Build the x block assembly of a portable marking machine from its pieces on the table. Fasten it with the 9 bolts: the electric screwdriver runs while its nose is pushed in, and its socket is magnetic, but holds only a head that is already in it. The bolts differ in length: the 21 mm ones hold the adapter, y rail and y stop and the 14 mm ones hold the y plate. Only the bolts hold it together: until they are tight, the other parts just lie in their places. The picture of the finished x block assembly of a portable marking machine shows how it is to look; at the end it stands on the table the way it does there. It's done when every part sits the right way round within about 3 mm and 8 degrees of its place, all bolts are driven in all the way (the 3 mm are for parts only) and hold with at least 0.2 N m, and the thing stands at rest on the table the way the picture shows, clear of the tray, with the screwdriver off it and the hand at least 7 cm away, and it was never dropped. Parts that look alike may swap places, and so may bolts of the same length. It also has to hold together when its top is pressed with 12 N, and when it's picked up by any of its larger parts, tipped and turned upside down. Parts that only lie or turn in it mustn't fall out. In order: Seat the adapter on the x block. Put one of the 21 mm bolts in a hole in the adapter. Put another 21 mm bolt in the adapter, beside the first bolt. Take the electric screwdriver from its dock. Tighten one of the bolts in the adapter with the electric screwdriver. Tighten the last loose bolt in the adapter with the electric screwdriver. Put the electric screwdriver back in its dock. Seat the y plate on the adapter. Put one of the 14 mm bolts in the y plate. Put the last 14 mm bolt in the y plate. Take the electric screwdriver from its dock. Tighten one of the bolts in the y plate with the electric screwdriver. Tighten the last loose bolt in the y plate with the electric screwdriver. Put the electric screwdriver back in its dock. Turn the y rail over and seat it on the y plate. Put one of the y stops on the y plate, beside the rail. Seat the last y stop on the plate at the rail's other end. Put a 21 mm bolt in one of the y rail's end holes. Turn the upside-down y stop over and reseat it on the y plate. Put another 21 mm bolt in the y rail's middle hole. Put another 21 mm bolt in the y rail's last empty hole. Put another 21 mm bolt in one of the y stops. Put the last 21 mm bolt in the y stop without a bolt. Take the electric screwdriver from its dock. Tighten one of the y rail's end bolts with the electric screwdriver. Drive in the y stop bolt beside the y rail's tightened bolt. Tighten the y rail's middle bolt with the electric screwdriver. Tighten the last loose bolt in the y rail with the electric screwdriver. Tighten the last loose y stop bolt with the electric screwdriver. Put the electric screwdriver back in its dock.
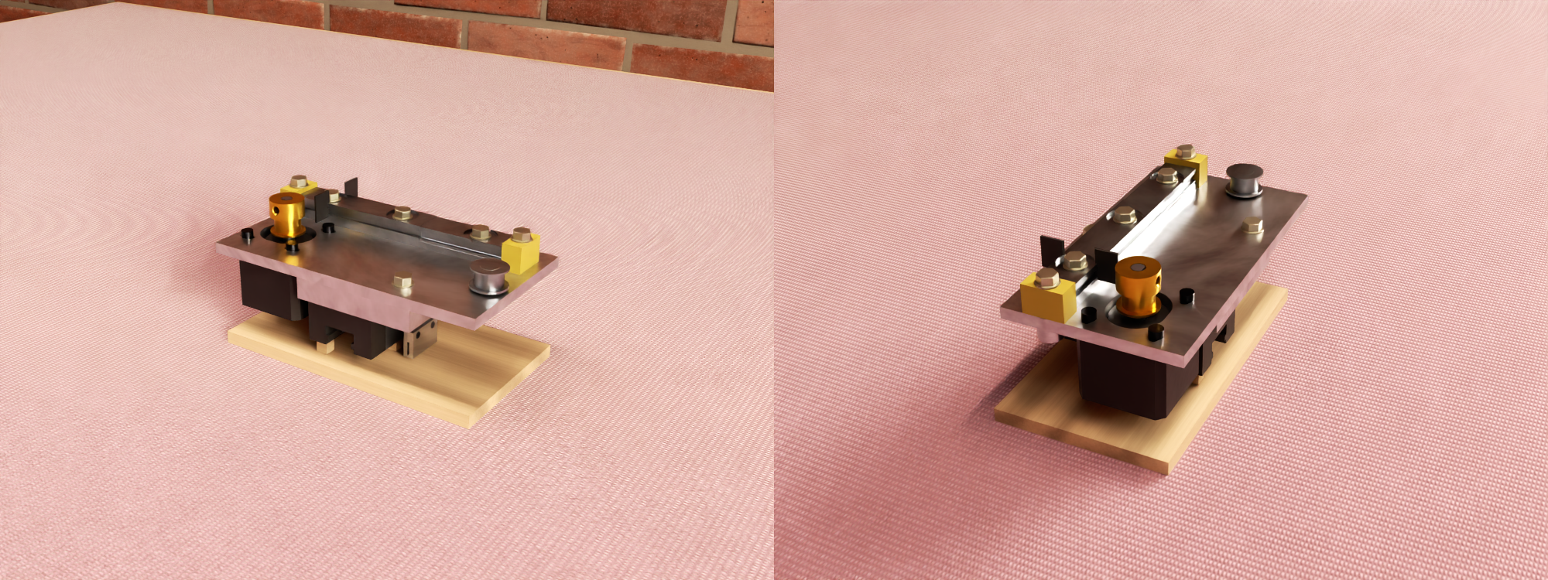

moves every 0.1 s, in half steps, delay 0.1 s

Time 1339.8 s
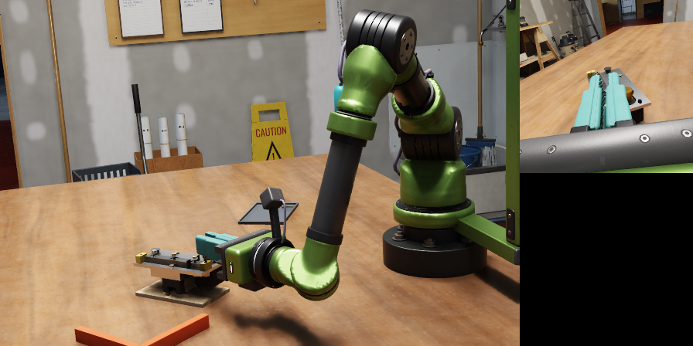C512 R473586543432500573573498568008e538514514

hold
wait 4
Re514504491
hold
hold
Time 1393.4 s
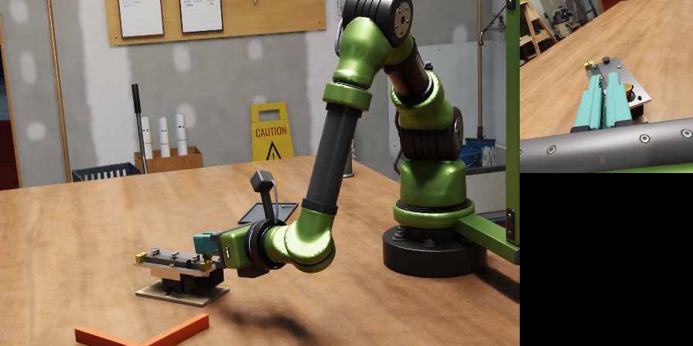C512 R472586544433517572573501568008e538506521

hold
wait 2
Re510504492
hold
hold
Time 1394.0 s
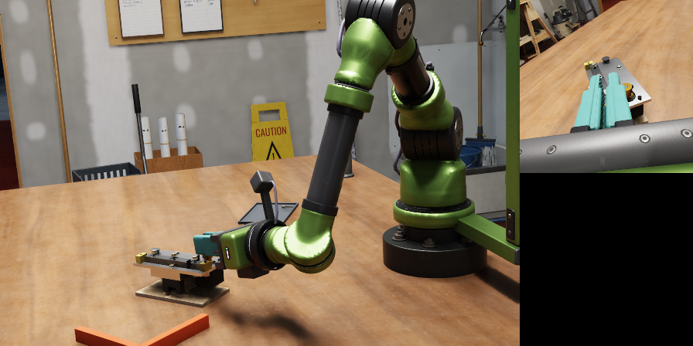C512 R472586544433517572573501568008e539506520

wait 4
R499502498
R497504497
hold
hold
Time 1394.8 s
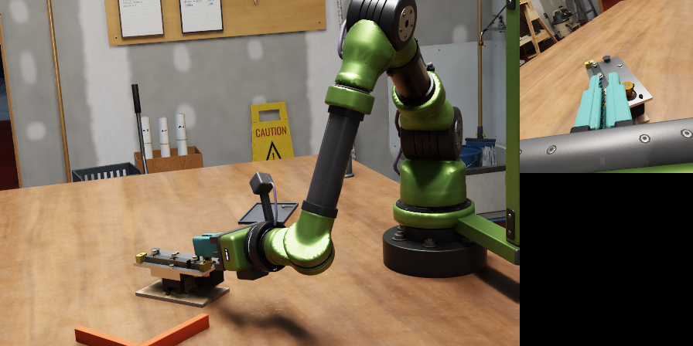C512 R472587544433517572573501568008e539507519

R500502500
hold
R500502500
R500502500
R500504500
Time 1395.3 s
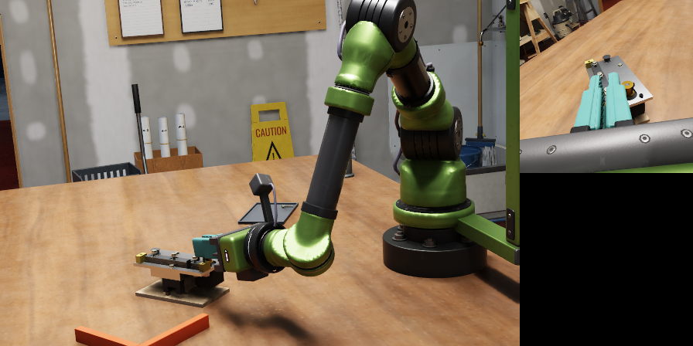C512 R472587544433517572573501568008e539507519

hold
hold
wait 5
Re515506488
hold
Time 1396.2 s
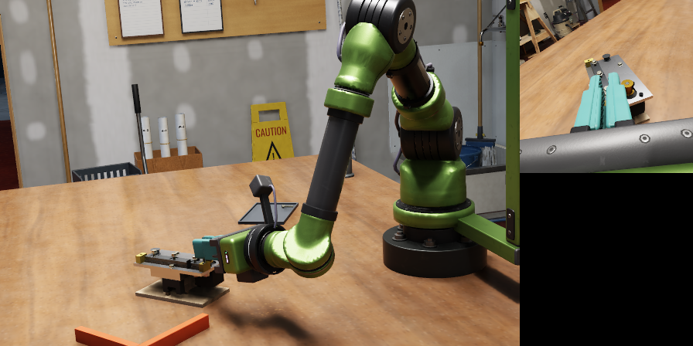C512 R472588544433517572573501568008e539508519

R499502498
hold
R500502500
R502502499
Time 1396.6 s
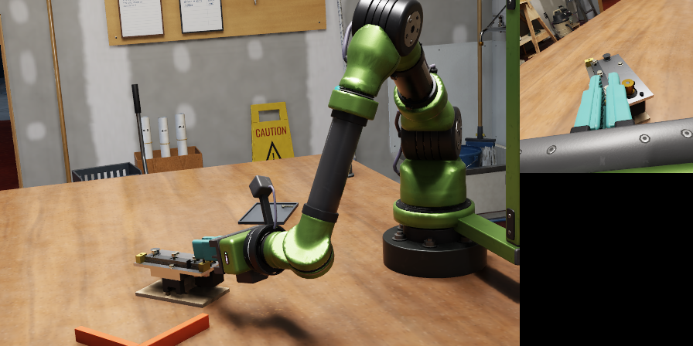C512 R472588544433517572573501568008e541508517

R502504499
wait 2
R500504500
hold
R500504500501500497500
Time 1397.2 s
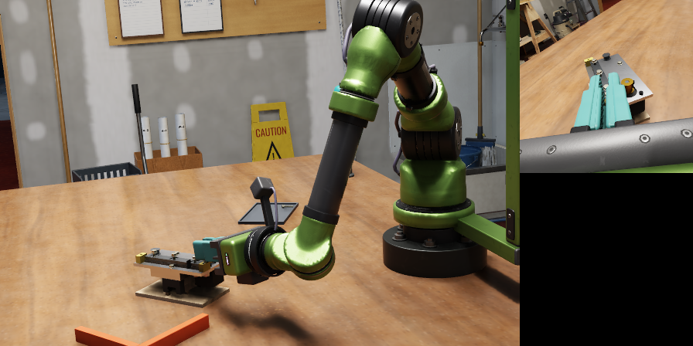C512 R472588544433516572573501568008e541509517

hold
hold
hold
Re508504493
hold
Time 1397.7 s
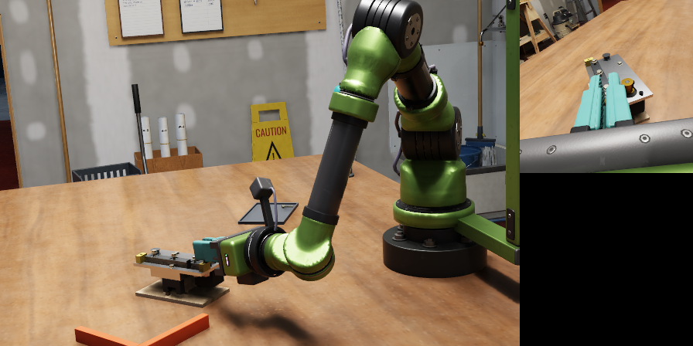C512 R472588544433516572573500568008e541509517

hold
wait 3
R500498500
R501496502
R499498503498500501500
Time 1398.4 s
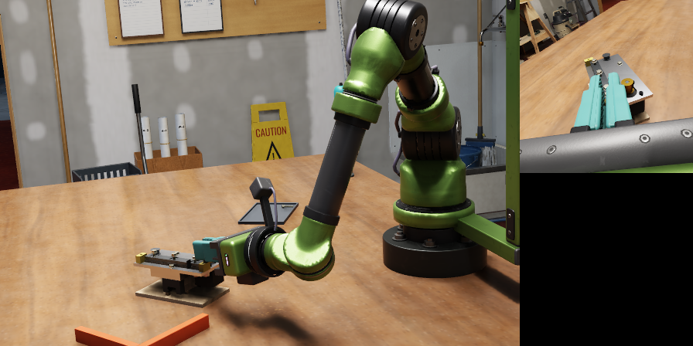C512 R472588544433516572573500568008e542509516

R499500503
R501500504
R503500503499500503500
hold
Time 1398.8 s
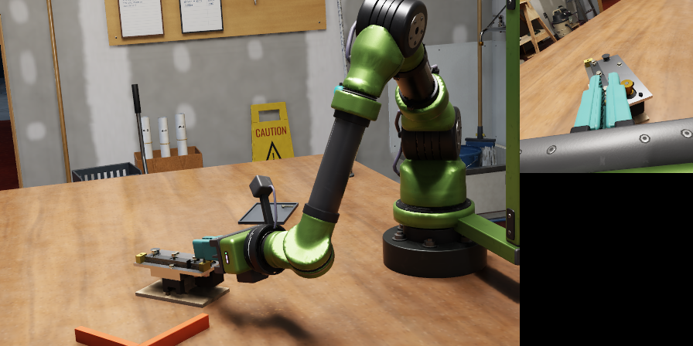C512 R472588544433517572573501568008e542509517

R500502500
R500504500
hold
R500502500
